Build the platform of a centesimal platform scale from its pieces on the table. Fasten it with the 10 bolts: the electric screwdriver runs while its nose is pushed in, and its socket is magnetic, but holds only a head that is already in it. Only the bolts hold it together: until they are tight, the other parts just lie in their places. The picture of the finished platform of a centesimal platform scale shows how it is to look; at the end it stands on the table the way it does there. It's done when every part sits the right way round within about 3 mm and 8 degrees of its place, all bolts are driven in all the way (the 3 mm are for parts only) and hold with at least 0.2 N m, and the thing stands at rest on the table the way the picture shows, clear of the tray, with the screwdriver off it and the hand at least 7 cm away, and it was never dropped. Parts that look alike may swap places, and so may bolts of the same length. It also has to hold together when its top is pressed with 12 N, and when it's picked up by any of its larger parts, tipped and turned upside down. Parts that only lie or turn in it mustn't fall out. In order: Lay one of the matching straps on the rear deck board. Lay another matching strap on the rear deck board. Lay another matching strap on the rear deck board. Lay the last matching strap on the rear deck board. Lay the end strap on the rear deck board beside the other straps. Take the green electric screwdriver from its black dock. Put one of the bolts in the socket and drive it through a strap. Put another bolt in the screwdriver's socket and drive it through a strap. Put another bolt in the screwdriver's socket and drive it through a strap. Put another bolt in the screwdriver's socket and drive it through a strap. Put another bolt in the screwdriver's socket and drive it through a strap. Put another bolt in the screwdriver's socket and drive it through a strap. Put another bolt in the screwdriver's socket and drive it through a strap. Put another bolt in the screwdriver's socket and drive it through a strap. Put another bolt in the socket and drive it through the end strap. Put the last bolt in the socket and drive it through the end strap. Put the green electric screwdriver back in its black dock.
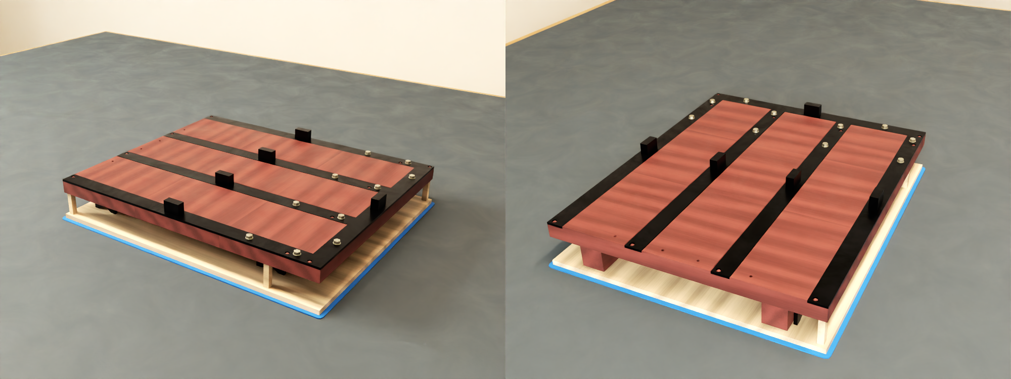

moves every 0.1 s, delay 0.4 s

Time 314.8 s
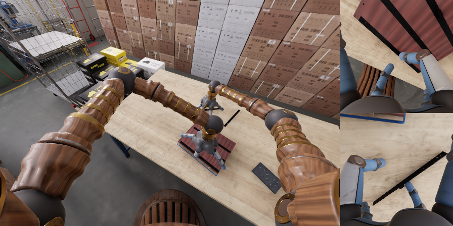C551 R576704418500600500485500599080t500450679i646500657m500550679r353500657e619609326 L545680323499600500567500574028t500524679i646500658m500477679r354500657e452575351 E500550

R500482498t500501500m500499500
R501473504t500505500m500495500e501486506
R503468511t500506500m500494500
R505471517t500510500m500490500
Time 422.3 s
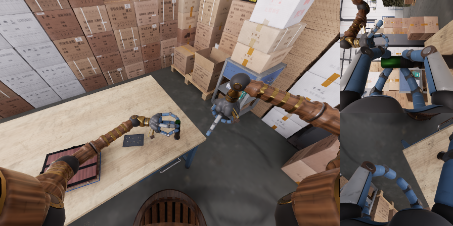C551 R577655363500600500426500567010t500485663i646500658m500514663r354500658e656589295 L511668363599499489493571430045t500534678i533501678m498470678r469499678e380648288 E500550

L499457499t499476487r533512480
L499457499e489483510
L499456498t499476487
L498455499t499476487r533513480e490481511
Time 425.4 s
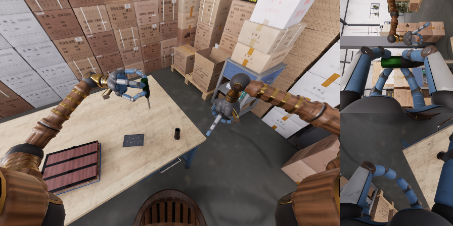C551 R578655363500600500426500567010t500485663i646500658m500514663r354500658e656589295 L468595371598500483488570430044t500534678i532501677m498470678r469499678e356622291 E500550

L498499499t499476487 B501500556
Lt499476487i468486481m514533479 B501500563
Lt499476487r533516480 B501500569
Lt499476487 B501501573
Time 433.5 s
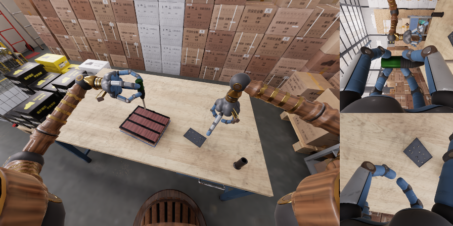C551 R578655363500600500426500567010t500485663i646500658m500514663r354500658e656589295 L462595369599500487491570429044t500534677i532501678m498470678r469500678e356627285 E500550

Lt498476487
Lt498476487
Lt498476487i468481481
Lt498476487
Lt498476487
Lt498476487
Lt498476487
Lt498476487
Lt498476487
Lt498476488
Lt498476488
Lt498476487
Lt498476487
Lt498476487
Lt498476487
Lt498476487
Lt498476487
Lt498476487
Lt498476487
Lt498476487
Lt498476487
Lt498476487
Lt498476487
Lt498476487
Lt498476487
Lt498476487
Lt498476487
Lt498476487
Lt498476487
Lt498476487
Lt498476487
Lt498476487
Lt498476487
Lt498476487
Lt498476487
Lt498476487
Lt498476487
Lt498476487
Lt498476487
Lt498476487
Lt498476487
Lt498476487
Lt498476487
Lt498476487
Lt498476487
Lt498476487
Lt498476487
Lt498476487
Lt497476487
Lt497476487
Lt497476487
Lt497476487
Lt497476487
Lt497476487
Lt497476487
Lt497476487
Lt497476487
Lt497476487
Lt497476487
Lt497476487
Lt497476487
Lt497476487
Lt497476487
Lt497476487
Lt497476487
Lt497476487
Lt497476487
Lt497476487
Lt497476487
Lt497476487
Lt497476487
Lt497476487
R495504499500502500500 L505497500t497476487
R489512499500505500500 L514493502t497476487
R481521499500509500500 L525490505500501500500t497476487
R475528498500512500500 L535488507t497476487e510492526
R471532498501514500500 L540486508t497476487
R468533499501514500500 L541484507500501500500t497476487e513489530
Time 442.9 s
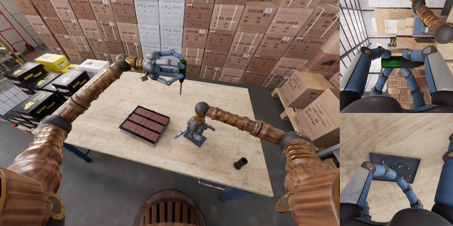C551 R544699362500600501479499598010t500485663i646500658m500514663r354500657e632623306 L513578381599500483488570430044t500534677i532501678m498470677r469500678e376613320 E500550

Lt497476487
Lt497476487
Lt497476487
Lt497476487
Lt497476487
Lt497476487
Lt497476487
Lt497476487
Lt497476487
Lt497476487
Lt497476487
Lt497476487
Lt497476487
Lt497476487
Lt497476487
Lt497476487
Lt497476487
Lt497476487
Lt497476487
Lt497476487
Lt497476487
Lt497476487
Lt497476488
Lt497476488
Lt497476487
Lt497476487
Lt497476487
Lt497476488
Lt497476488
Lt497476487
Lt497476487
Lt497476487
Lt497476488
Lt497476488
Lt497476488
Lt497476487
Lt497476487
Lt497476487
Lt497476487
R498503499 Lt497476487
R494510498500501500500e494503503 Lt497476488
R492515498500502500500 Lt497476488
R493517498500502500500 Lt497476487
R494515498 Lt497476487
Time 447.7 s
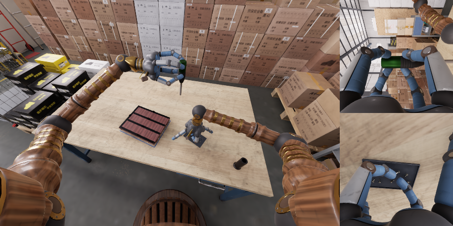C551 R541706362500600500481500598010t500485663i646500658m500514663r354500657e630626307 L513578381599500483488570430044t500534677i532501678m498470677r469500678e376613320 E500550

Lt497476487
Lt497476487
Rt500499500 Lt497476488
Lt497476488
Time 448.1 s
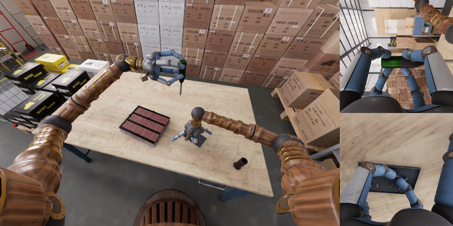C551 R541709362500600500481500598009t500486663i646500658m500514663r354500657e628627306 L513578381599500483488570430044t500534677i532501678m498470677r469500678e376613320 E500550

Lt497476488
Lt497476487
Lt497476487
Rm500501500 Lt497476487
Lt497476488
Lt497476488
Lt497476487
Lt497476487
Lt497476487
Lt497476488
Lt497476488
Lt497476488
Rt500499501 Lt497476487
Lt497476487
Lt497476487
Lt497476487
Lt497476488
Lt497476488
Lt497476487
Lt497476487
Lt497476487
Lt497476488
Lt497476488
Lt497476487
Lt497476487
R500500499 Lt497476487
R500502499 Lt497476488
Lt497476488
R500502499t500499502 Lt497476487
Rt500504501m500496501 Lt497476487
Lt497476487
Rt500504501m500496501 Lt497476488
Rt500504501m500496501 Lt497476488
Rt500504501m500496501 Lt497476487
Rt500499500m500499500 Lt497476487
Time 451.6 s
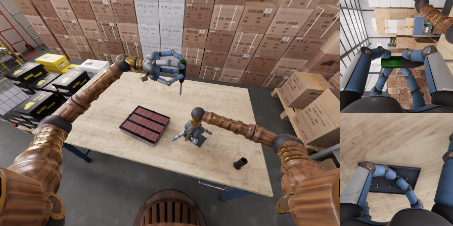C551 R541709362500600500481500598005t500488662i646500658m500513662r354500657e628628306 L513578381599500483488570430044t500534677i532501678m498470677r469500678e376613320 E500550

Rt500500499i497500502m500498499r504500504 Lt497476487
Ri496500504r505500504 Lt497476487
R500500498t500501500i496500504r507500506 Lt497476488
R500498498i493500505r507500506 Lt497476488
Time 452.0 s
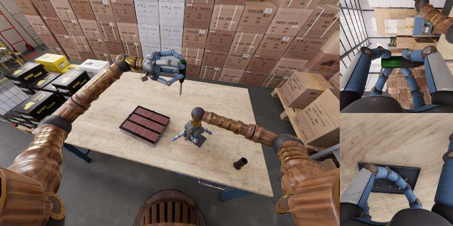C551 R541709362500600500481500598000t500493663i646500658m500508663r354500657e628628306 L513578381599500483488570430044t500534677i532501678m498470677r469500678e376613320 E500550

R500496499i497500503r506500504 Lt497476487
R500493499r505500503 Lt497476487
R500491499r502500501 Lt497476487
R500491499r500500501 Lt497476487
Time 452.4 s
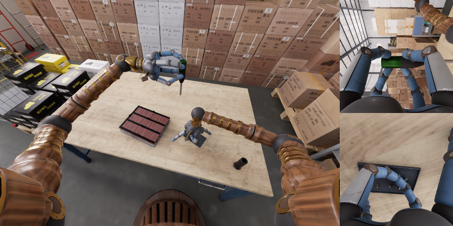C551 R541709362500600500481500598000t500492662i643500660m500508662r359500662e628628306 L513578381599500483488570430044t500534677i532501678m498470677r469500678e376613320 E500550

R500493499i502500498 Lt497476488
R500496499 Lt497476488
Rr497500498 Lt497476487
Lt497476487
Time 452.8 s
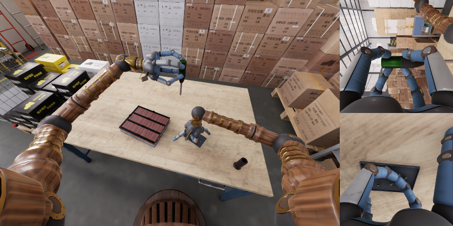C551 R541707362500600500481500598000t500492662i637500665m500507662r366500666e629627306 L513578381599500483488570430044t500534677i532501678m498470677r469500678e376613320 E500550

Lt497476487
Lt497476487
Lt497476488
Lt497476488
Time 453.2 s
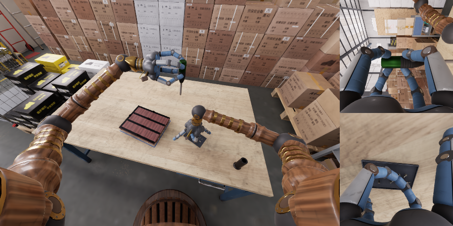C551 R541705362500600500481500598000t500492662i634500667m500507662r363500665e629626307 L513578381599500483488570430044t500534677i532501678m498470677r469500678e376613320 E500550

Lt497476487
Lt497476487
R500494499e501496504 L505499499t497476487
R500484499500501501500 L513499499t497476487
R500473500501502505500 L523499499t497476488
R502462502504504511500 L531499499t497476488e517496514
R503459504506506519500 L534499498t497476487
R503463506507507525500e525515450 L531498498t497476487
R503468507507508529500 L524498499t497476487
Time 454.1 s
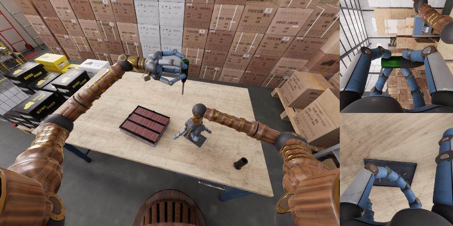C551 R541700361498600501482499598000t500492662i634500667m500507662r363500665e630625307 L517578381599500483488570430044t500534677i532501678m498470677r469500678e378612321 E500550

R503470508507508530500 L516499499t497476488
R503472509506508531500 L509499499t497476488
R503473509506508532500e491534445 Lt497476487
R502474509505507532500t500501499 Lt497476487
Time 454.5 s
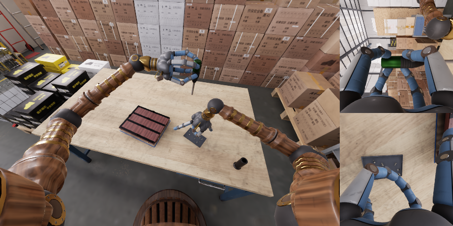C551 R540682365464592512496485599000t500492662i634500667m500507662r363500665e641630286 L531578381598500482487570430044t500534677i532501678m498470677r469500678e386611329 E500550

R502475509504506532500 Lt497476487
R501475510504506532500 Lt497476488
R501475510503505532500 Lt497476488
R500475510502503532500 Lt497476487
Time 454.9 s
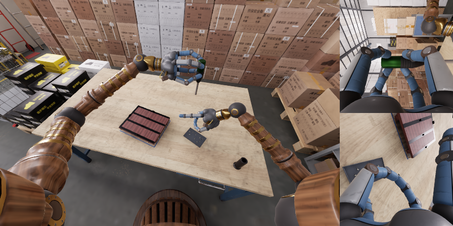C551 R540670369432570524513480597000t500492662i634500667m500507662r363500665e640641267 L534578381598500483488570430044t500534677i532501678m498470677r469500678e388611330 E500550

R500476509502502532500 Lt497476487
R499479508502501529500t500501500 Lt497476487
R499481507502501525500e464518504 Lt497476488
R498485505502500520500 Lt497476488
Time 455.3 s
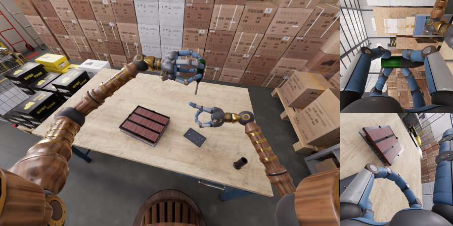C551 R541656374409524532530488595000t500493662i634500667m500507662r363500665e622660251 L534578381599500483488570430044t500534677i532501678m498470677r469500678e388611330 E500550

R499489503501500514500 Lt497476487
R499493501500500508500 Lt497476487
Lt497476487
R499499499501500501500 Lt497476488
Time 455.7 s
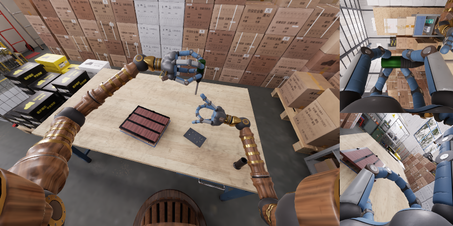C551 R541647377406491533534497594000t500493662i634500667m500507662r363500665e609667250 L534578381599500483488570430044t500534677i532501678m498470677r469500678e388611330 E500550

Lt497476488
Lt497476487
Lt497476487
Lt497476487
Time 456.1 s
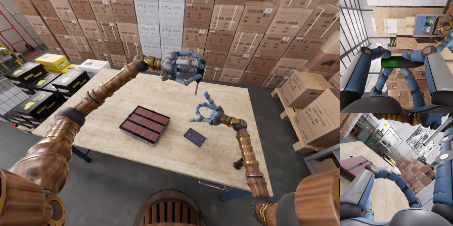C551 R541645378407481533534500594000t500493662i634500667m500508662r363500665e604670251 L534578381599500483488570430044t500534677i532501678m498470677r469500678e388611330 E500550

Lt497476488
Lt497476488
Lt497476487
Lt497476487
Lt497476487
Lt497476488
Lt497476488
Lt497476487
Lt497476487
Lt497476487
Lt497476488
Lt497476488
Lt497476487
Lt497476487
Lt497476487
Lt497476488
Lt497476488
Lt497476487
Lt497476487
Lt497476487
Lt497476487
Lt497476488
Lt497476488
Lt497476487
Lt497476487
Lt497476487
Lt497476488
Lt497476488
Lt497476487
Lt497476487
Lt497476487
Lt497476487
Rm500498498 Lt497476488
Lt497476488
Lt497476487
Lt497476487
Lt497476487
Lt497476488
Lt497476488
Lt497476487
Lt497476487
Lt497476487
Lt497476487
Lt497476488
Lt497476488
Lt497476487
Lt497476487
Lt497476487
Lt497476488
Lt497476488
Lt497476487
Lt497476487
Lt497476487
Lt497476487
Lt497476488
Lt497476488
Lt497476487
Lt497476487
Lt497476487
Lt497476487
Lt497476488
Lt497476488
L501506497500499500500t497476487e500501499
L503515496501498500500t497476487
L506525495501497500500t497476487
L509533493501496501500t497476488e500518491
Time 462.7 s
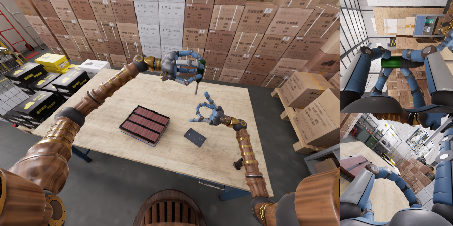C551 R541645378408481533534500594000t500493662i634500667m500508662r363500665e603670251 L534578381599500483488570430044t500534677i532501678m498470677r469499678e388611330 E500550

L509533493500496501500t497476488
L508528495500497500500t497476487
L506521496t497476487e505511496
L505514496t497476487
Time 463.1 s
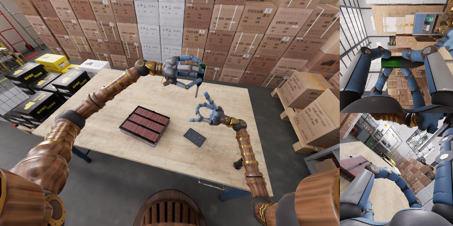C551 R541645378408481533534500594000t500493662i634500667m500508662r363500665e603670251 L536585381599500485490571430044t500534677i532501678m498470677r469499678e388615327 E500550

L502507497t497476487
L500501498500500501500t497476487
Lt497476488
R499498499 Lt497476488
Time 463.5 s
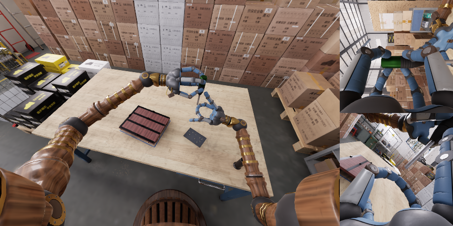C551 R541645378408481533534500594000t500493662i634500667m500508662r363500665e603670252 L540598379599500490493571430044t500534677i532501678m498470677r469500678e389621324 E500550

Lt497476487
Lt497476487
Lt497476487
Lt497476488
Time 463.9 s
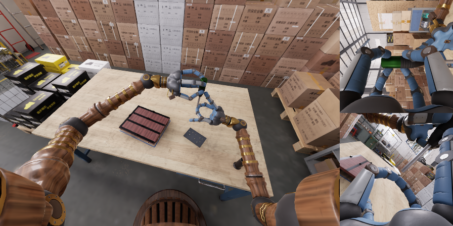C551 R541645378408481533534500594000t500493662i634500667m500508662r363500665e603670252 L540600379599501490492571430044t500533677i532501678m498470677r469499678e389621324 E500550

Lt497476488
Lt497476487
Lt497476487
Lt497476487
Lt497476488
Lt497476488
Lt497476487
Lt497476487
Lt497476487
Lt497476487
Lt497476488
Lt497476488
Lt497476487
Lt497476487
Lt497476487
Lt497476487
Lt497476487
Lt497476488
Lt497476488
Lt497476487
Lt497476487
Lt497476487
Lt497476487
Lt497476487
Lt497476487
Lt497476488
Lt497476488
Lt497476487
Lt497476487
Lt497476487
Lt497476487
Lt497476487
Lt497476487
Lt497476488
Lt497476488
Lt497476487
Lt497476487
Lt497476487
Lt497476487
Lt497476487
Lt497476487
Lt497476488
Lt497476488
Lt497476487
Lt497476487
Lt497476487
Lt497476487
Lt497476487
Lt497476487
Lt497476488
Lt497476488
Lt497476487
Lt497476487
Lt497476487
Rm500497498 Lt497476487
Lt497476487
Lt497476487
Lt497476487
Lt497476488
Lt497476488
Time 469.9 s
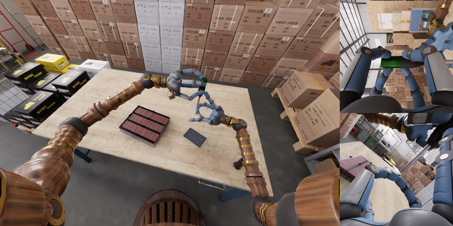C551 R541644379408481533534500594000t500493662i634500667m500507662r363500665e603670252 L540600379599501490492571430044t500533677i532501678m498470677r469499678e389621324 E500550

Lt497476487
Lt497476487
Lt497476487
Lt497476487
Lt497476487
R499498498 Lt497476487
R499496498 Lt497476488
R498495499 Lt497476488
R499495499 Lt497476487
R499496498 Lt497476487
R499497499 L500499498t497476487
R499498499 Lt497476487
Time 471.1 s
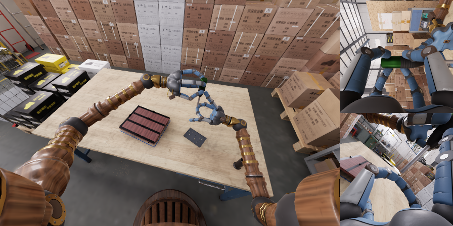C551 R541644378408481533534500594000t500493662i634500667m500507662r363500665e603670251 L540600379599501490492571430044t500533677i532501678m498470677r469499678e389621324 E500550

R499498499 Lt497476488
R499498499 Lt497476488
R499498499 Lt497476487
R499498499 Lt497476487
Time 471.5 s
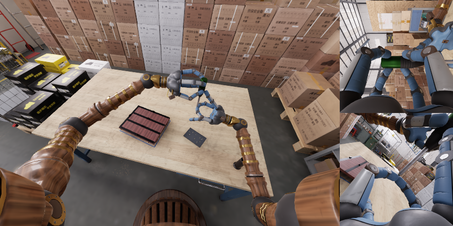C551 R540642378408481533534500594000t500493662i634500667m500507662r363500665e603670252 L540600379599501490492571430044t500533677i532501678m498470677r469499678e389621324 E500550

R499498498 Lt497476487
Lt497476488
R500498498 Lt497476488
R500498499 Lt497476487
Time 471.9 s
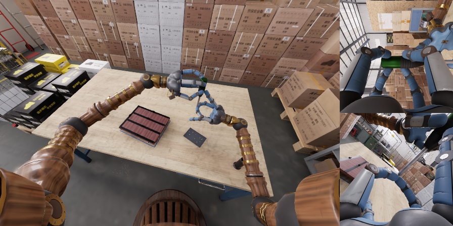C551 R540642379408480533534500594000t500493662i634500667m500507662r363500665e603670252 L540600378599501490492571430044t500533677i532501678m498470677r469499678e389621324 E500550

R498499500 Lt497476487
R497499499 Lt497476487
R499499497 Lt497476488
R500498497 Lt497476488
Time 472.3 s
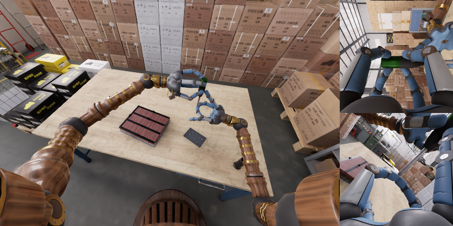C551 R541642378408480533534500594000t500493662i634500667m500507662r363500665e603670252 L540600378599501490492571430044t500533677i532501678m498470677r469499678e389621324 E500550

Lt497476488
R499498500 Lt497476487
R499498500 Lt497476487
R500499499 Lt497476488
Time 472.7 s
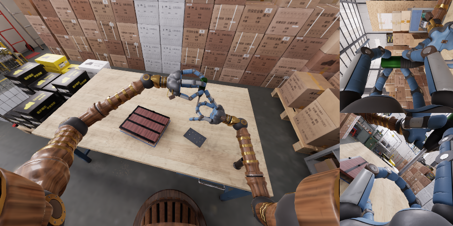C551 R540642378408480533534500594000t500493662i634500667m500508663r363500665e603670252 L540600378599502490492571430044t500533677i532501678m498470677r469499677e389621324 E500550

R500501498 Lt497476488
R499503498 Lt497476487
R499504499 Lt497476487
R499505499e503499502 Lt497476487
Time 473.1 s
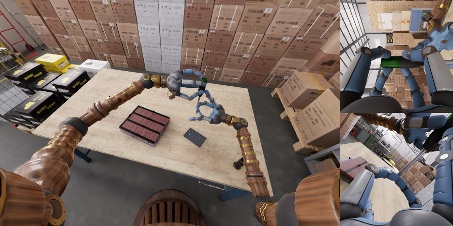C551 R540641378408481533534500594000t500493662i634500667m500508663r363500665e604670252 L540600378599502490492571430044t500533677i532501678m499470677r469499677e389621324 E500550

R499506499 Lt497476487
R499506499t500501499m500499499r498500498 Lt497476487
R499503499 Lt497476487
Lt497476487
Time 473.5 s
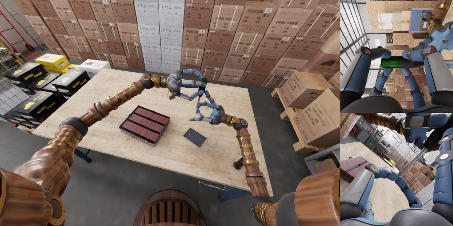C551 R541643378408481533534500594000t500493662i635500667m500507662r363500665e603670252 L540600378599502490492571430044t500533677i532501678m498470677r469499677e389621324 E500550

Lt497476487
Lt497476487
Lt497476487
Lt497476487
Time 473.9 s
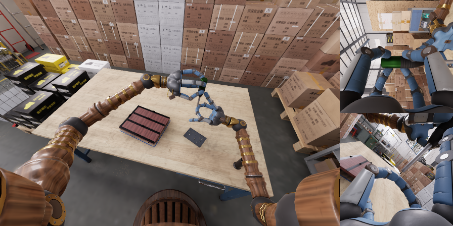C551 R540645378408481533534500594000t500493662i635500667m500507662r365500667e603670251 L541600378599501490492571430044t500533677i532501678m498470677r469499677e389621324 E500550

Lt497476487
Lt497476487
Lt497476487
Lt497476487
Lt497476487
Lt497476487
Lt497476487
Lt497476487
Lt497476487
Lt497476487
Lt497476487
Lt497476487
Lt497476487
Lt497476487
Lt497476487
Lt497476487
Lt497476487
Lt497476487
Lt497476487
Lt497476487
Lt497476487
Lt497476487
